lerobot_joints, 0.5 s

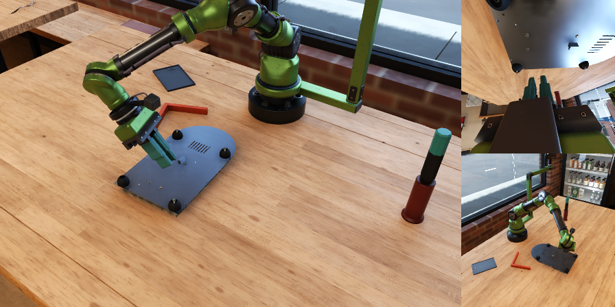R joints -10 51 -42 78 16 116 -7, 457 -15 107, -18 55 -82, -95 -31 0, 11. Camera 968 527 720, -63 -45 -63, -58 81 0
{"j1.pos": -10.0, "j2.pos": 50.7, "j3.pos": -42.3, "j4.pos": 77.8, "j5.pos": 16.4, "j6.pos": 116.0, "j7.pos": -7.1, "grip.pos": 12}

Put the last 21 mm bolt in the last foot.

{"j1.pos": -18.3, "j2.pos": 37.7, "j3.pos": -61.4, "j4.pos": 108.3, "j5.pos": 27.5, "j6.pos": 98.4, "j7.pos": 3.0, "grip.pos": 12}
